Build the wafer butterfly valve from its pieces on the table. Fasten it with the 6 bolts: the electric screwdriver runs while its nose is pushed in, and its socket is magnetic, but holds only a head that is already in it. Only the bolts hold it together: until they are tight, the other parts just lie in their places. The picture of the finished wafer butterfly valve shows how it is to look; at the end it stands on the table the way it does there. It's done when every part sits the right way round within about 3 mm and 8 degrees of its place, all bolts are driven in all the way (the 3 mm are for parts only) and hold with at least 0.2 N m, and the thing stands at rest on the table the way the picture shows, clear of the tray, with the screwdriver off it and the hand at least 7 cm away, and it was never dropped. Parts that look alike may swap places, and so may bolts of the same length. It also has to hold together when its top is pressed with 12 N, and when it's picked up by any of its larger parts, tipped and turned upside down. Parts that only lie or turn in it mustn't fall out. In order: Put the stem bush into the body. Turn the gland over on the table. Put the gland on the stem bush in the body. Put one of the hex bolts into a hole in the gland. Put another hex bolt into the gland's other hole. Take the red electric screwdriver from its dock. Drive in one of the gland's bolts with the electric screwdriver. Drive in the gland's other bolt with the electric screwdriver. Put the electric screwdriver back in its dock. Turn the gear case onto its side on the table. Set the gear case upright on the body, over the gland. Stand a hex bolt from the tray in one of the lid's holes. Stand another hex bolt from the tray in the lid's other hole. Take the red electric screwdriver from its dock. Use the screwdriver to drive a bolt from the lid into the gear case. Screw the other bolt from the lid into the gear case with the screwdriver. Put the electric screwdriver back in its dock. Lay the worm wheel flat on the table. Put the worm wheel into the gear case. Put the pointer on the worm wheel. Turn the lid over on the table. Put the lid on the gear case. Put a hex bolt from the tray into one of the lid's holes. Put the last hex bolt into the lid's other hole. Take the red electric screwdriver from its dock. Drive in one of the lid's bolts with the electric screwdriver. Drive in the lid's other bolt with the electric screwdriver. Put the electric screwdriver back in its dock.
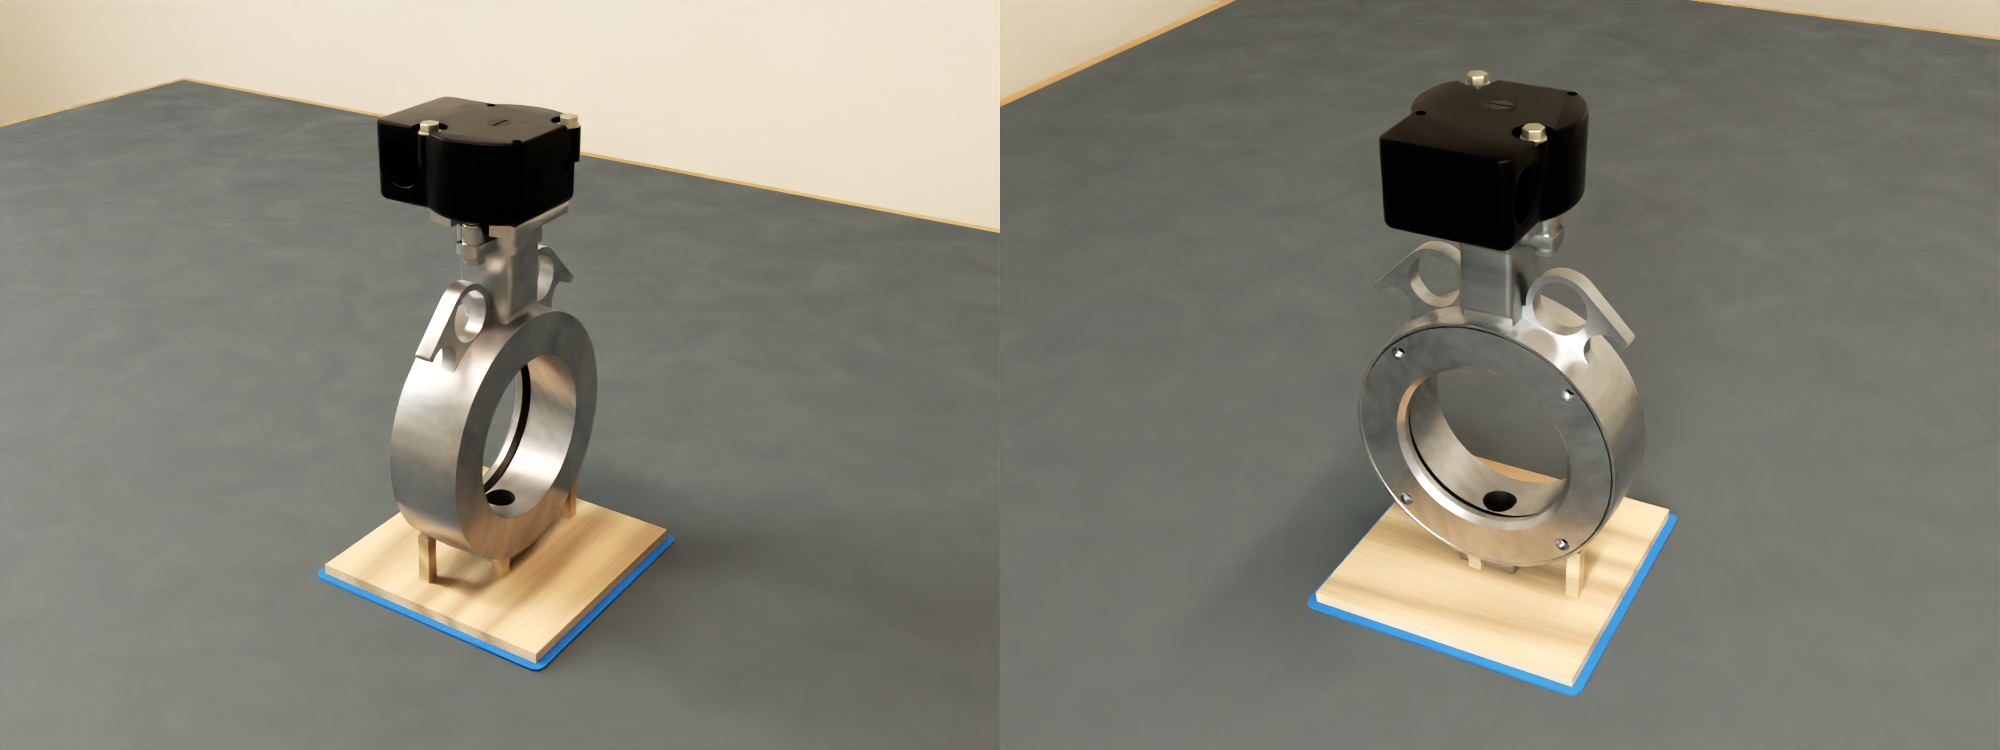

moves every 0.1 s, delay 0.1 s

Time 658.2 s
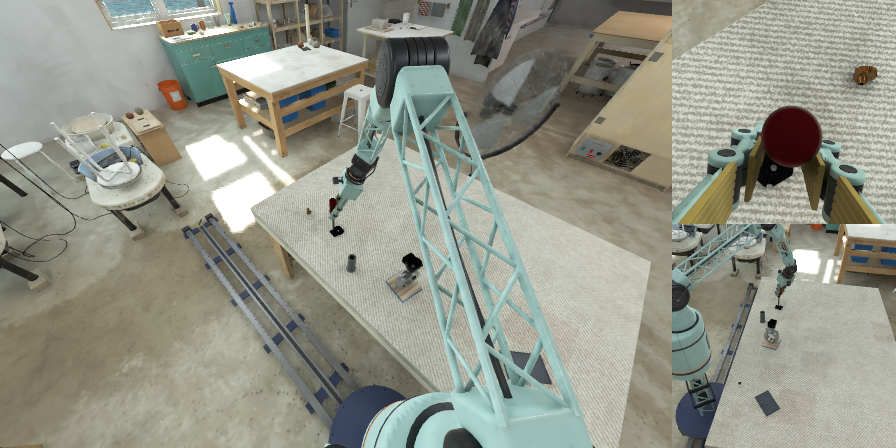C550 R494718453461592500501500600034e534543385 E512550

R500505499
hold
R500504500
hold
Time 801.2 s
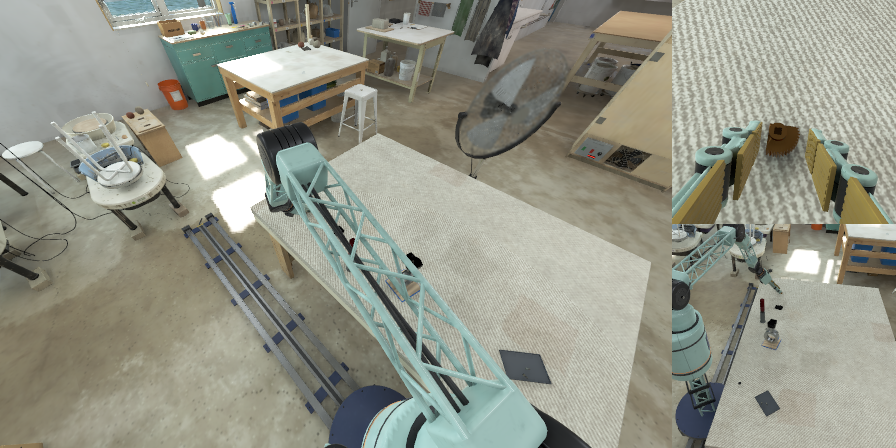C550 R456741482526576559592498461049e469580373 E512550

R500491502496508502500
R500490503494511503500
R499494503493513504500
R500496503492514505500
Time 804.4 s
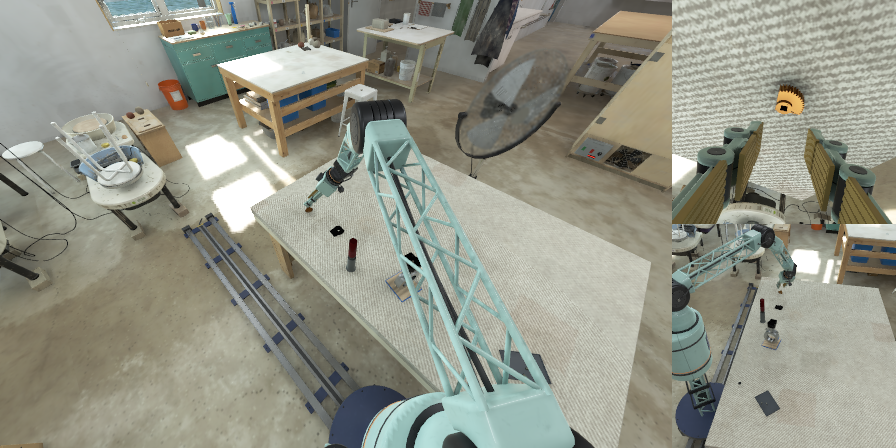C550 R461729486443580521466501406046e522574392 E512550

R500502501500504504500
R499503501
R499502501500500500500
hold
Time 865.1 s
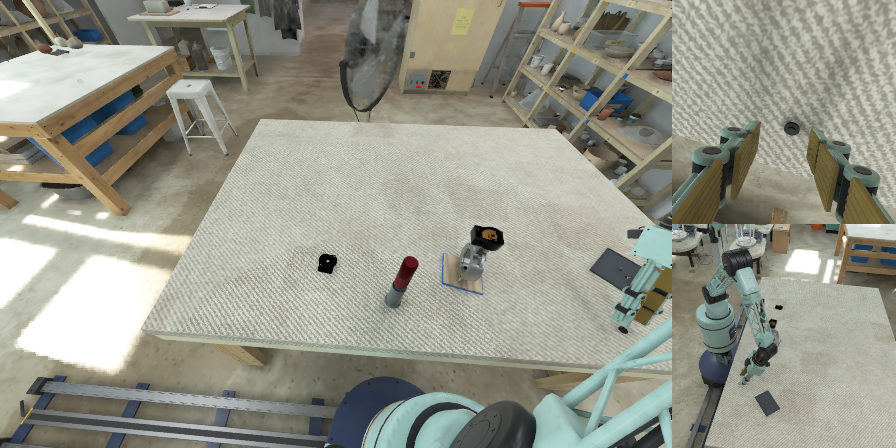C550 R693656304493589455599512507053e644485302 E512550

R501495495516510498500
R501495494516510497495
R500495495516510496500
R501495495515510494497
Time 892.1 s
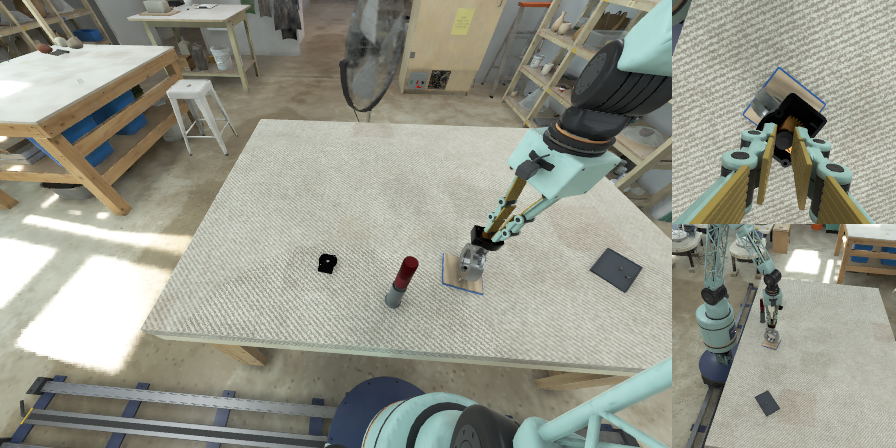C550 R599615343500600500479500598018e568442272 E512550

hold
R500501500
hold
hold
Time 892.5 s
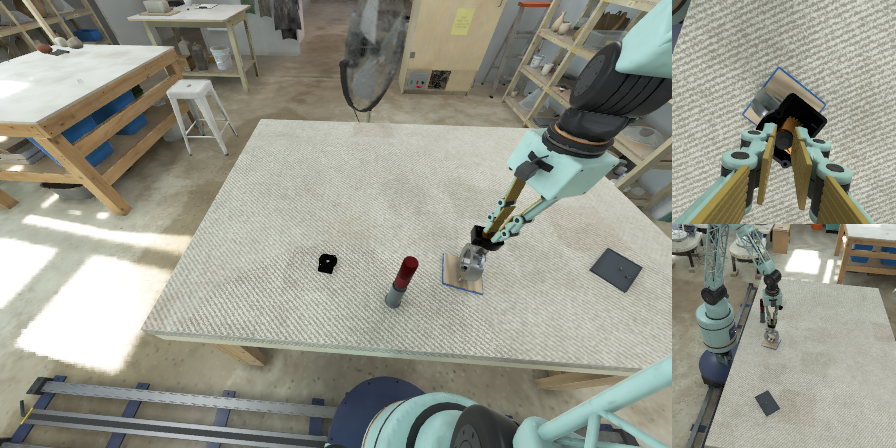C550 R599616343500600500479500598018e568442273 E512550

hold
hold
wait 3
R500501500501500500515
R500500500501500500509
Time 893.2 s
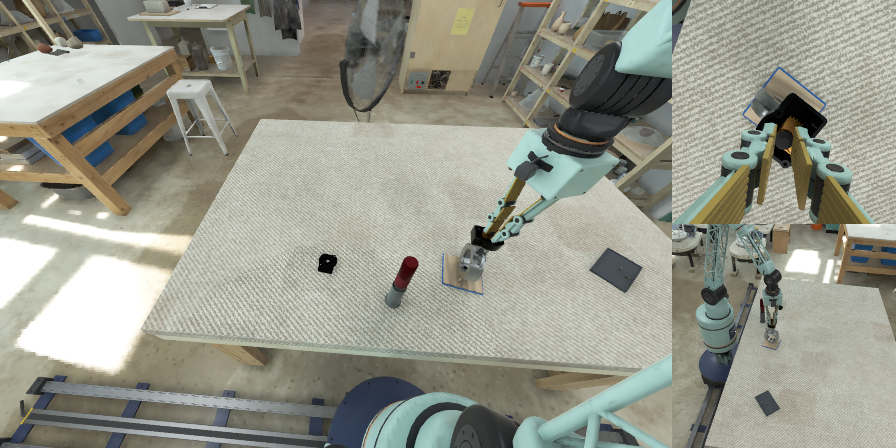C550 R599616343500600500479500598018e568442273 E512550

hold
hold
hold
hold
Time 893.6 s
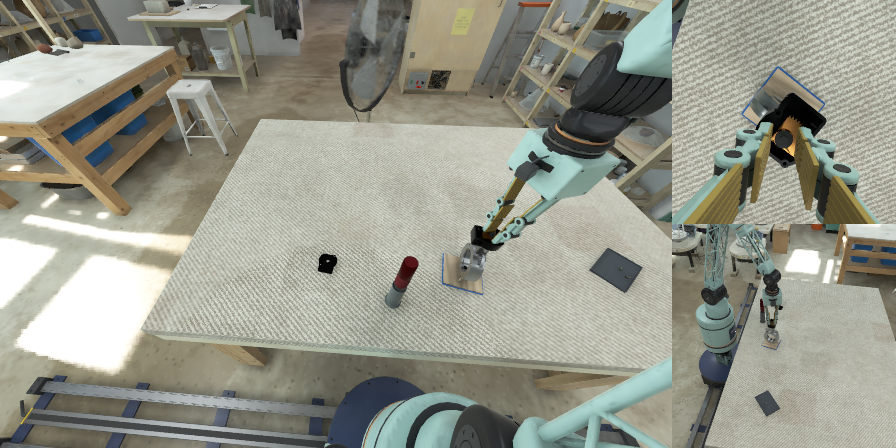C550 R599615343500600500478500598027e568442272 E512550

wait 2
R500499500
R500494500
R500488500
R500483499
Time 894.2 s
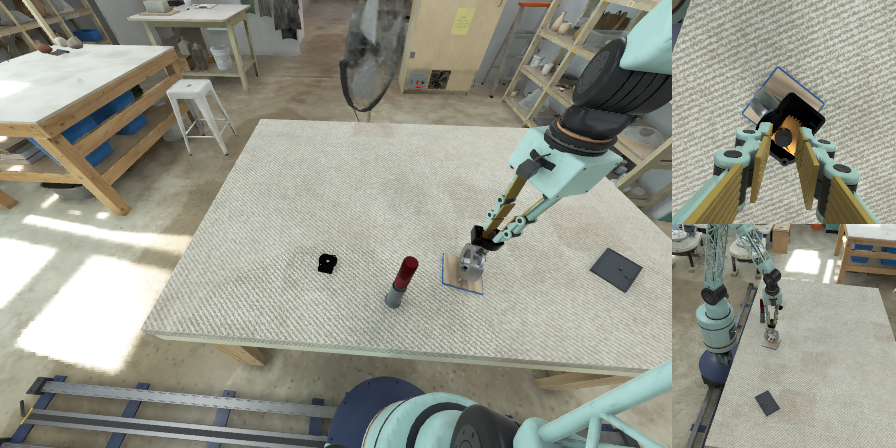C550 R599614343500600500478500598027e567442271 E512550

R501483500
R501487500
R500492501
hold
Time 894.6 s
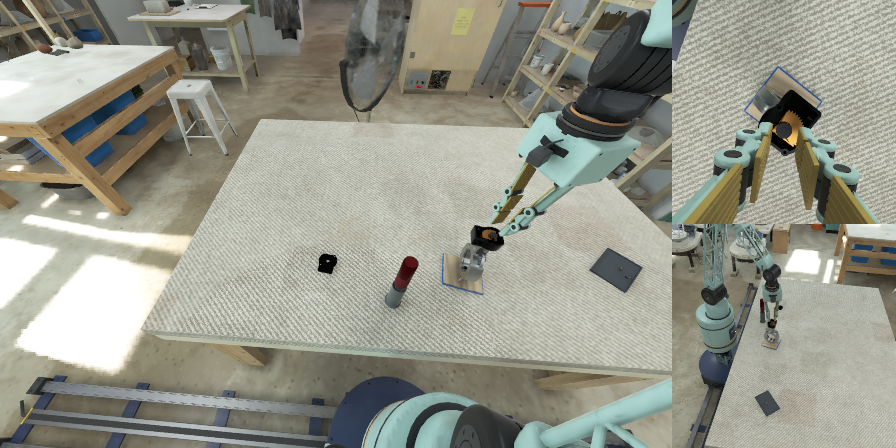C550 R599607343500600501479499598027e565440266 E512550

R500500500
hold
hold
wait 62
R498498501
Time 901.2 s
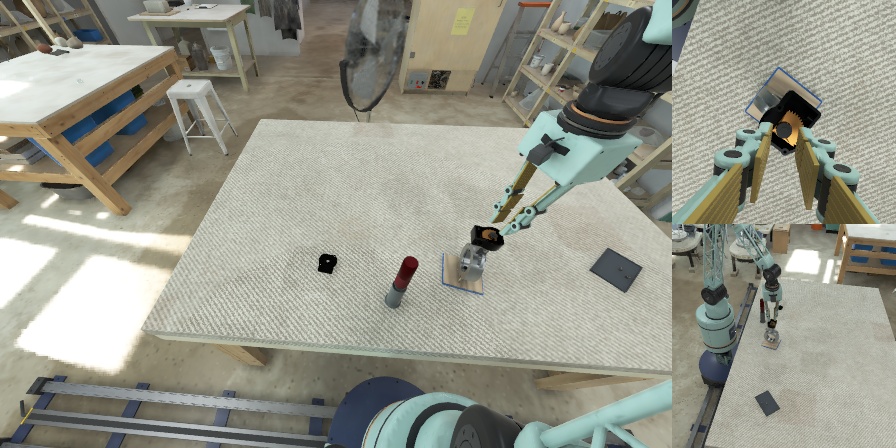C550 R599607343500600500479500598027e565440265 E512550

R493495502
R485493503499501501505
R473495504498504502500
R464498506496508502507
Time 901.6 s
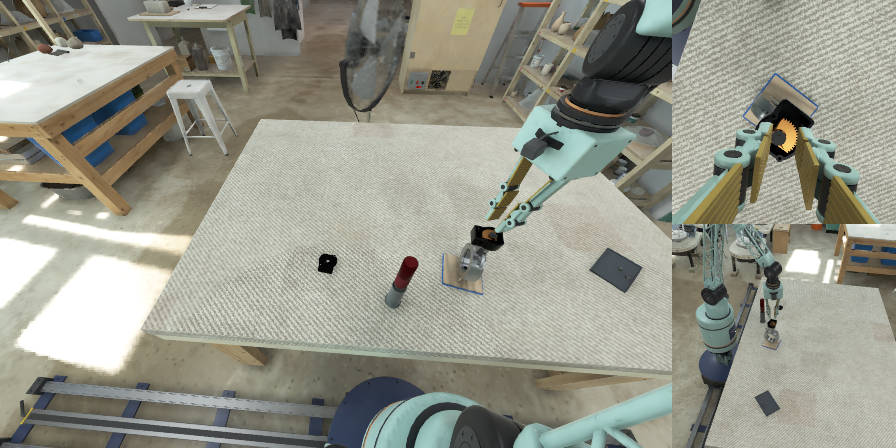C550 R596605344499600500479500598027e563440264 E512550

R460500508494511503500
R461501508493514505505
R465501507492516506500
R467500507492516506506
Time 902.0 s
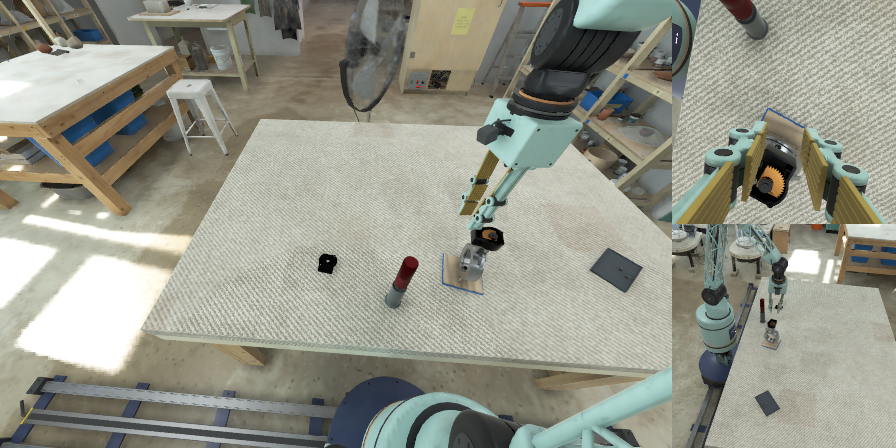C550 R579604347497600492495507600038e560441269 E512550

R468501507491516505500
R469501507491515504505
R468501507490515504500
R468501507490515503506
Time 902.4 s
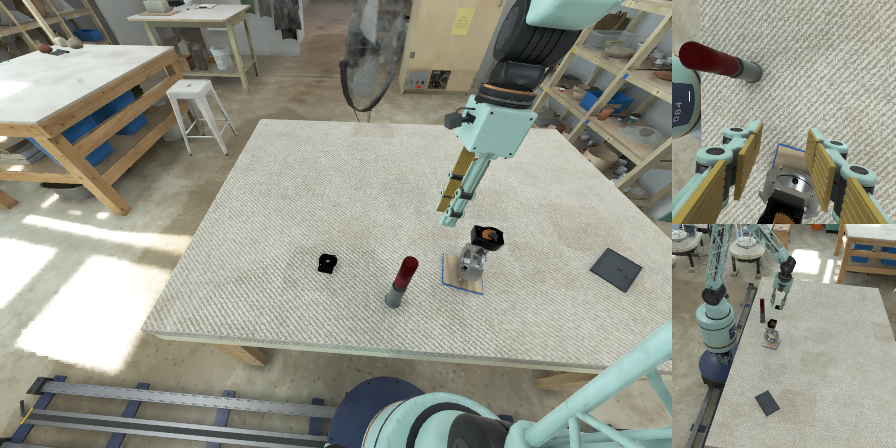C550 R564604350489597480521522595048e559443279 E512550

R468501508490516502500
R469501507490515502505
R469501508489515501500
R470502508488515500506
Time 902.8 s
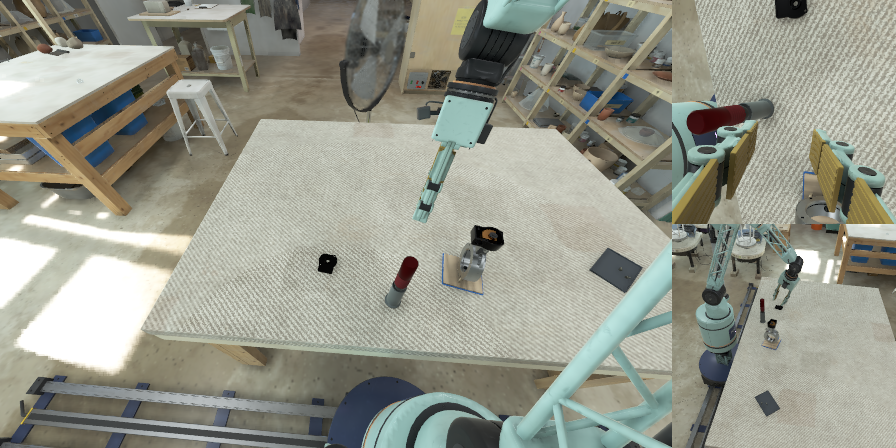C550 R550605353484594469542535584058e556447290 E512550

R468503509488514500500
R468503508489514499505
R468502506488514498500
R469501506488514498505
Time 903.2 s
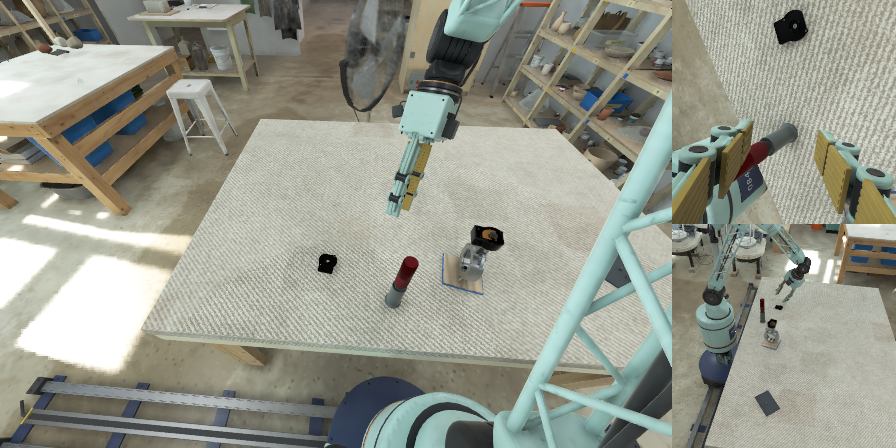C550 R536605357480588457560546566068e552452303 E512550

R469501507488513497500
R469500506488513496506
R469501507487513496500
R470502506487512496505
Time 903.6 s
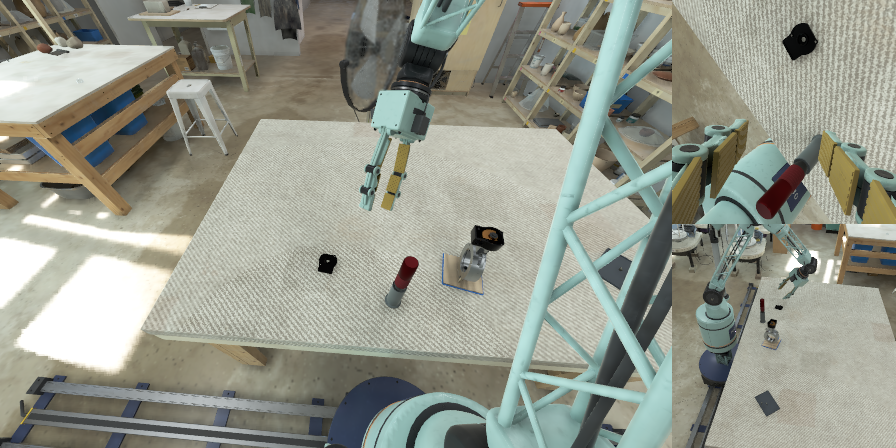C550 R523605360477581447574550544078e547458315 E512550

R469504506487511495500
R468505505487511494506
R469508506487511493500
R471511505487511493505
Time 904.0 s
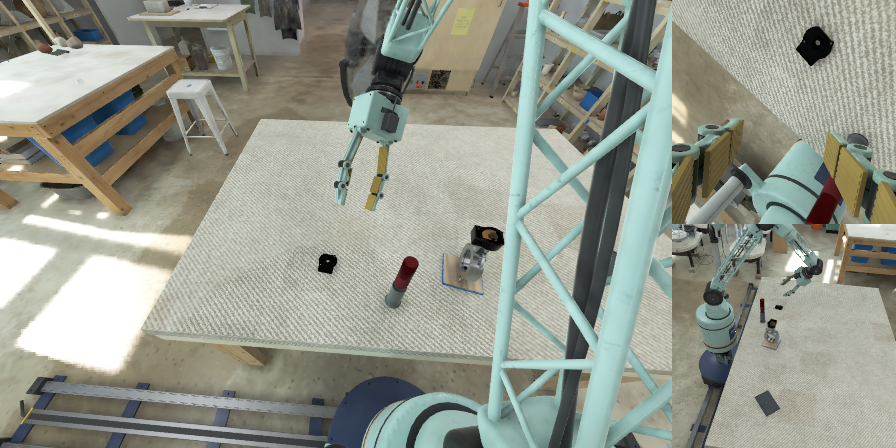C550 R509607363476573436585547522088e540467327 E512550

R473515506487510492500
R475519505488510492505
R479525504488509492500
R486528502487509491506
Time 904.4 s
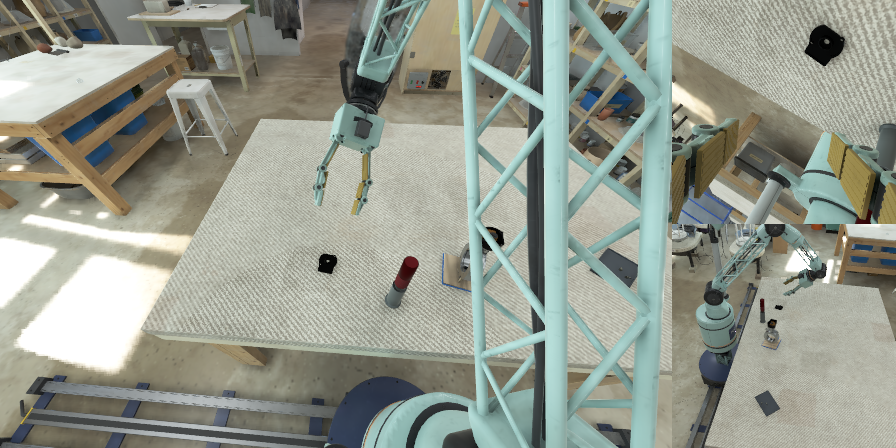C550 R497614365476564427593537502097e533478340 E512550

R490531503488509490500
R494532502488508490505
R496533501488507489500
R498536501489506489504
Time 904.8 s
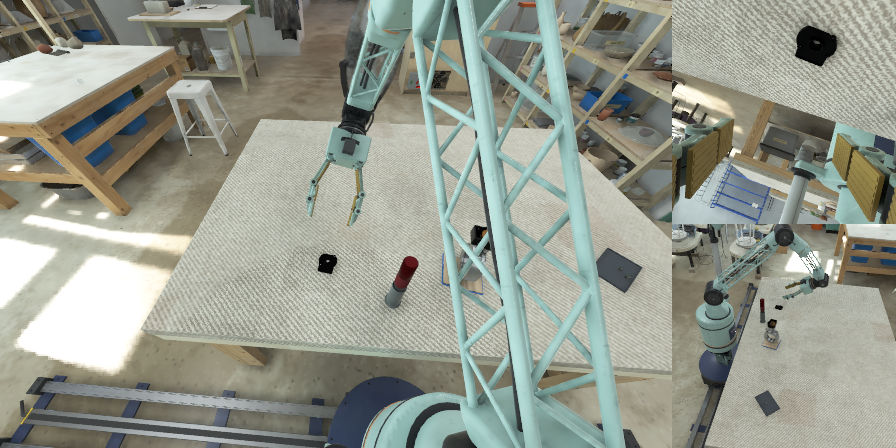C550 R493628366477552418597520485106e528494355 E512550

R500539500490505489500
R501542500492504491500
R501538499495502494500
R500530497498501497500
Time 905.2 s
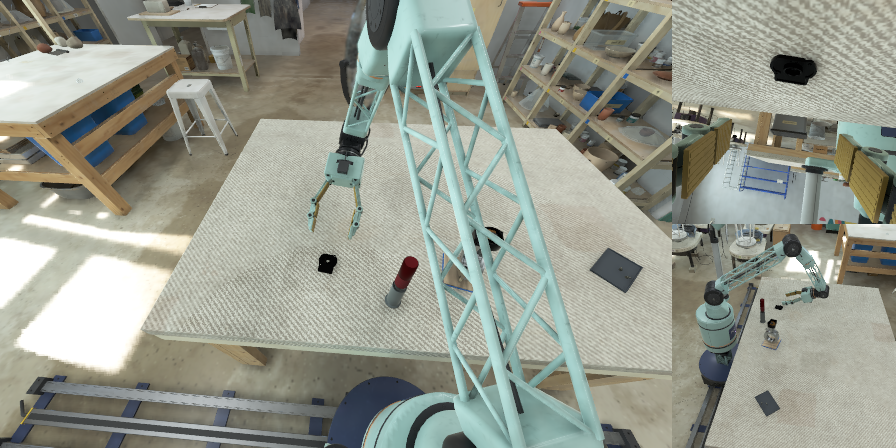C550 R493645366479543412597502477110e525513369 E512550

R499520496
R499511497502500500504
R499504498
hold
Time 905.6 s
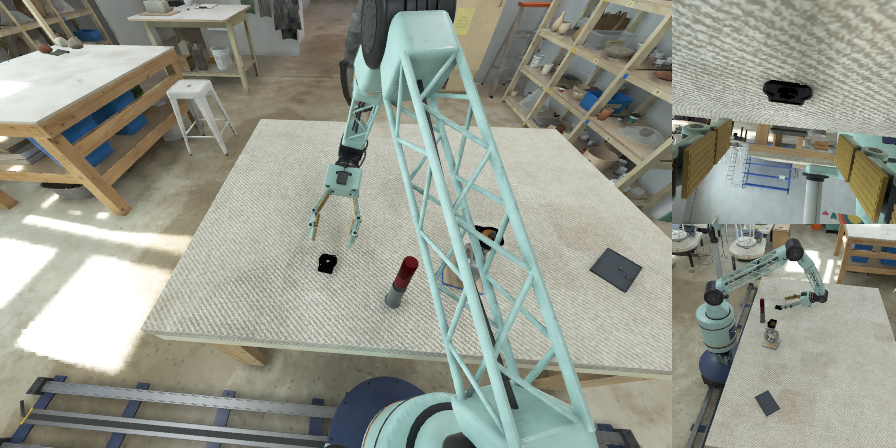C550 R493653365479542412597500477110e524521373 E512550

hold
hold
R500500500500500500497
hold
hold
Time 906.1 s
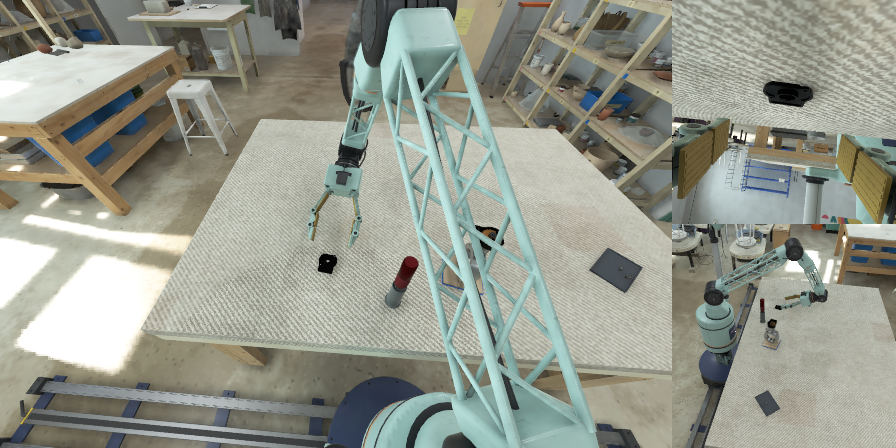C550 R493653365479543412597500477114e524520373 E512550

hold
hold
hold
hold
hold
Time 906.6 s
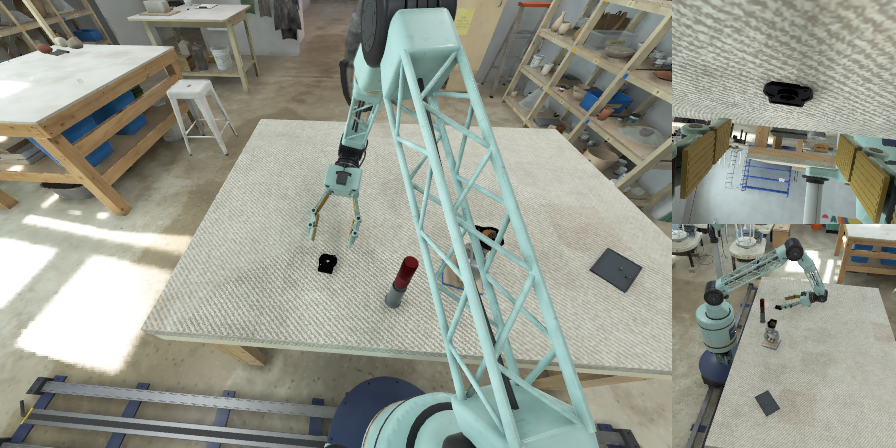C550 R493653365479543412597500477111e524520373 E512550

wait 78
R499503498500500500485
R498510494
R497515491500500500471
R498517491
R499515493501499500493
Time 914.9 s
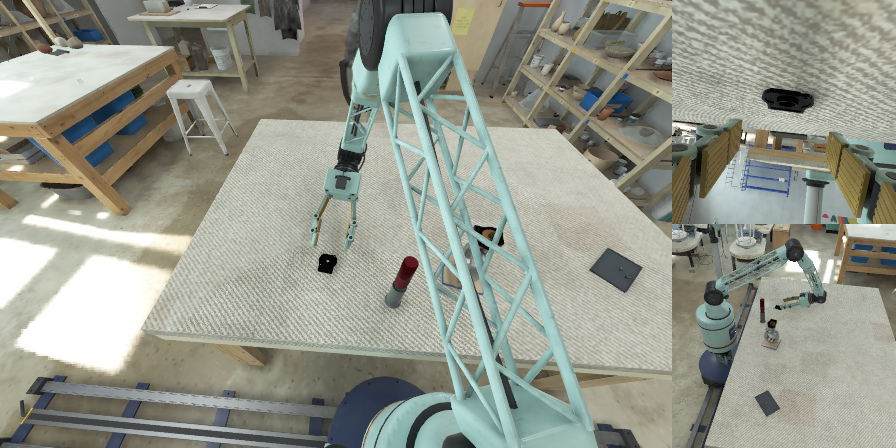C550 R492657362479542412597500477082e523522374 E512550

R499512495
R499510495
R499508496
R499505496
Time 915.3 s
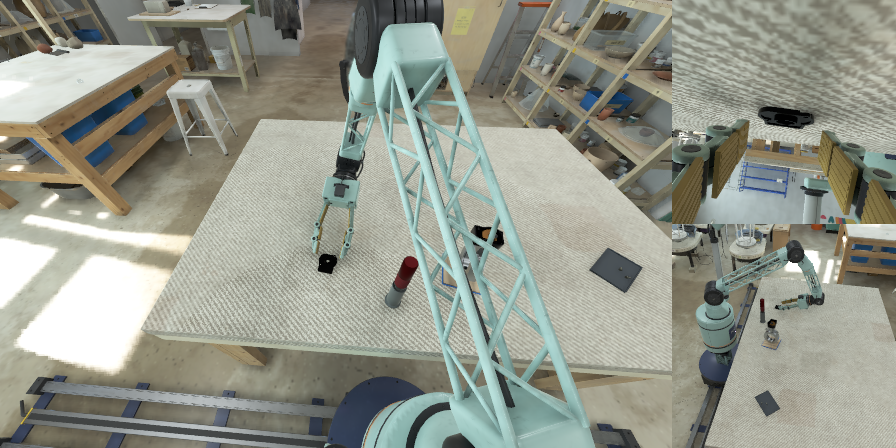C550 R492662360480542412597500478076e521525375 E512550

R499503497
R499502498
R499502499
hold
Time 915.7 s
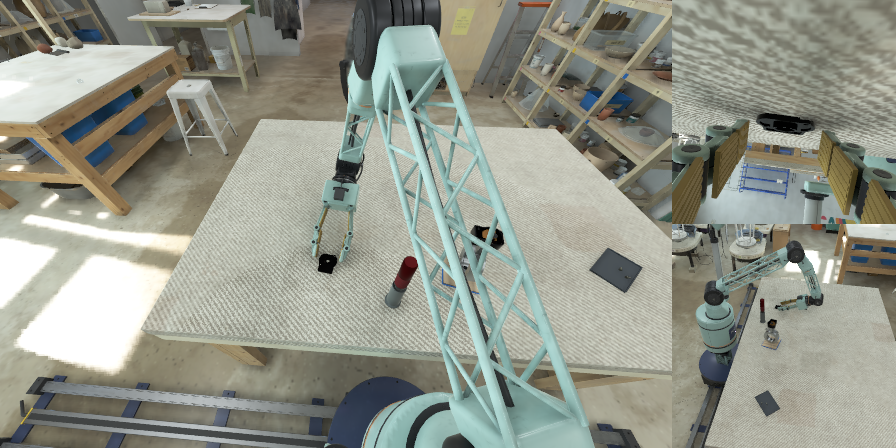C550 R491664358480543412597500478076e520526375 E512550

R500501500
R500501500
R500501499
R500501499
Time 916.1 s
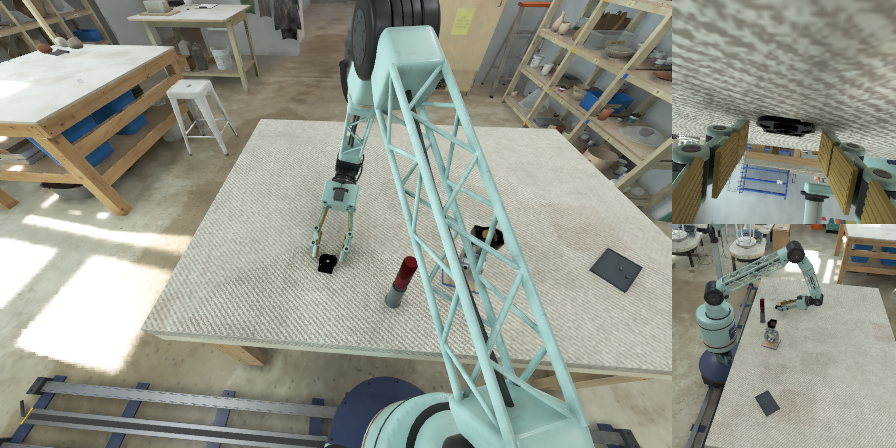C550 R491665358480543412597500478076e520526375 E512550

hold
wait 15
R500500500500500500478
hold
hold
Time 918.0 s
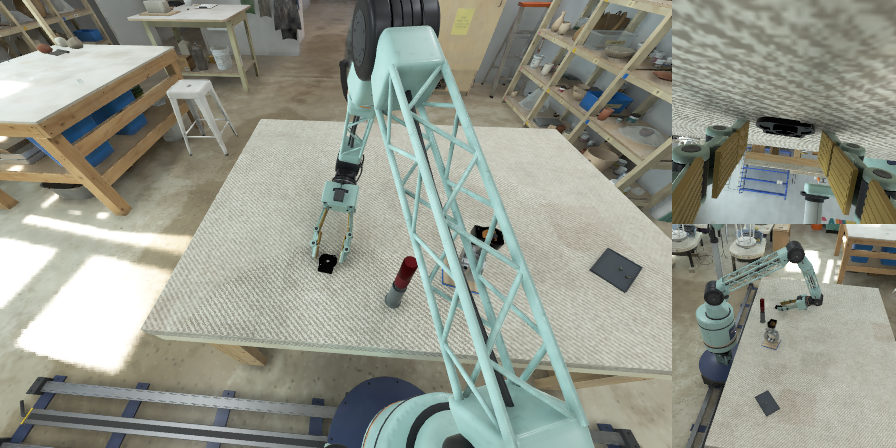C550 R491665358480543412597500478075e520526375 E512550

hold
hold
hold
R500500500500500500490
hold
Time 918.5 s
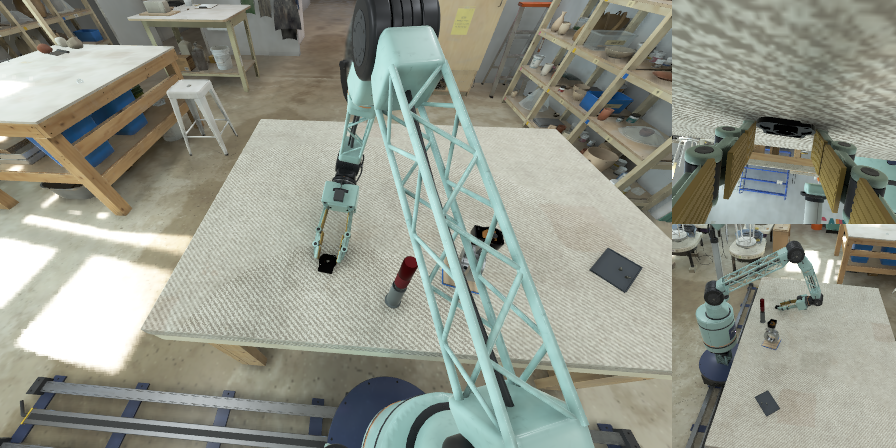C550 R491665358480543412597500478061e520526375 E512550

hold
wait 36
R500496500
R500489500
R501486500501499505500
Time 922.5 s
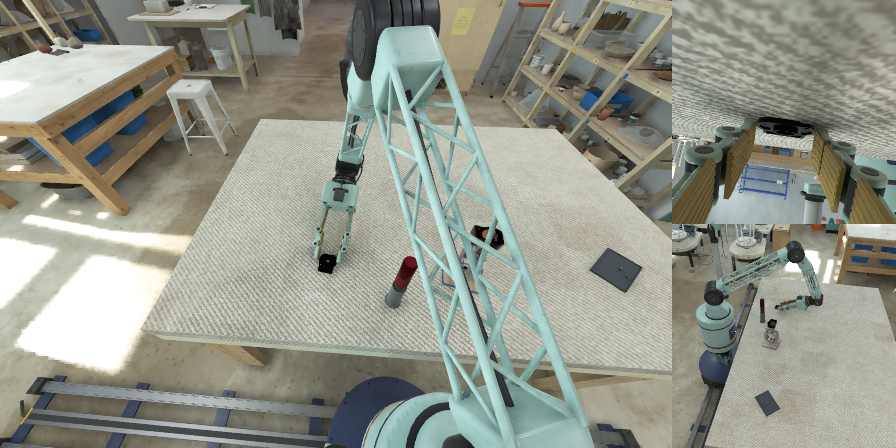C550 R491665358480543412597500478061e520525375 E512550

R502489499504497511500
R502493499505495515500
R502495499505494516500
R502497500505494516500
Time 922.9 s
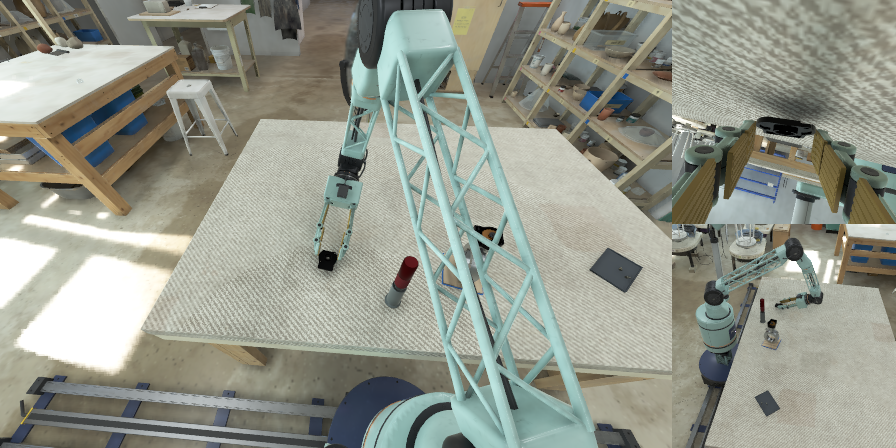C550 R492659358477544413597515482060e523520373 E512550

R501497500506494516500
R501497500506495516500
R502497500507495515500
R502497501507494515500
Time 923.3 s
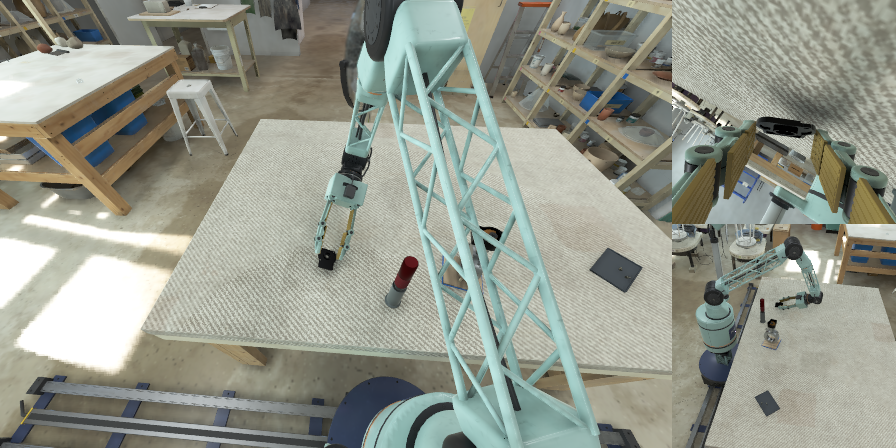C550 R492658357474546415591540493061e525517372 E512550

R502497500507494515500
R502498500507494515500
R502497500507494515500
R501497501507494515500
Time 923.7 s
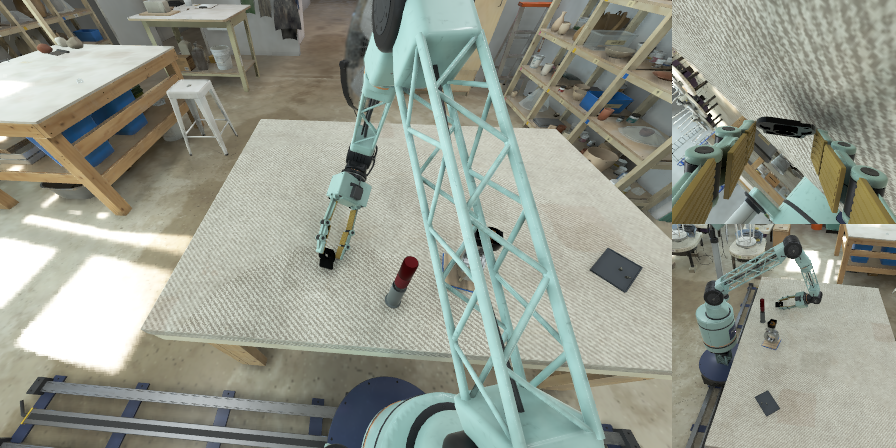C550 R493657357471548417581558505060e528514370 E512550

R501498500508493515500
R501498500508493514500
R500498500508494514500
R500498501508494514500
